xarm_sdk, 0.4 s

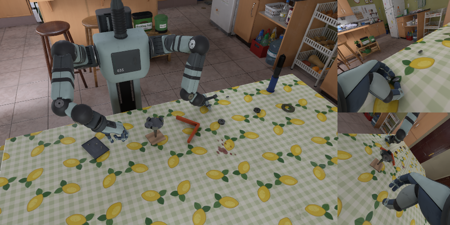R 549 -140 155, -1 0 -100, 3 100 0, 30, tips 12 18 105, 20 61 106, 5 61 105, -8 34 56. L 331 402 -1, 12 55 -82, 98 -21 0, 9, tips 14 -24 90, 14 -55 92, 5 -36 62, -8 -34 56. Base. Camera 1210 -169 882, -69 26 -68, 34 94 1
right.set_servo_cartesian([548.9, -140.5, 154.8, -179.9, -0.4, 178.1])
right.set_gripper_position(319)
right.move_thumb(12.4, 17.9, 104.5)
right.move_index(20.2, 61.0, 105.7)
right.move_middle(5.4, 60.5, 105.5)
right.move_ring(-8.3, 33.8, 55.8)
left.set_servo_cartesian([330.5, 402.1, -1.4, 179.7, -34.6, 77.8])
left.set_gripper_position(99)
left.move_thumb(14.3, -23.9, 90.1)
left.move_index(14.4, -55.3, 91.5)
left.move_middle(5.2, -36.5, 62.5)
left.move_ring(-8.4, -33.9, 56.0)
base.move(0.0, 0.0, 0.0)

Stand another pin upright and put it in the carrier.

right.set_servo_cartesian([549.1, -140.4, 154.8, -180.0, -0.4, 178.1])
right.set_gripper_position(316)
right.move_thumb(12.2, 17.9, 104.5)
right.move_middle(5.4, 60.3, 105.6)
right.move_ring(-8.2, 33.8, 55.9)
left.set_servo_cartesian([331.0, 402.7, -1.9, 179.7, -34.6, 77.8])
left.set_gripper_position(44)
left.move_thumb(14.3, -26.8, 89.1)
left.move_index(14.8, -51.5, 90.2)
left.move_middle(5.3, -36.5, 57.7)
left.move_ring(-8.4, -34.0, 51.8)
base.move(-0.1, 0.2, 0.0)
